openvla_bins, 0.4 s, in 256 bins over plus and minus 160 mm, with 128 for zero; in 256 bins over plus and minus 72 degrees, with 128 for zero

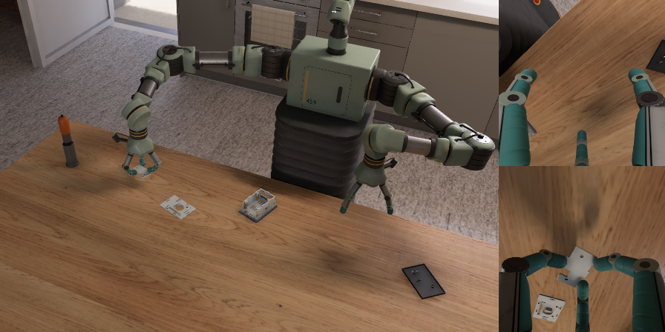R -378 14 1772, -4 79 61, 73 -39 56, 41, tips 0 -32 134, 22 15 132, -22 15 132. L 354 108 1545, -4 79 62, 87 33 -36, 142, tips 0 83 146, 70 -41 147, -70 -41 147. Base. Camera 1158, 4 -79 -61

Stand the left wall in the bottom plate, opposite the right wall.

138 111 110 128 128 128 48 128 128 128 128 128 128 128 128 128 117 122 129 128 146 148 198 128 115 131 112 137 132 144 137 132 128 128 128
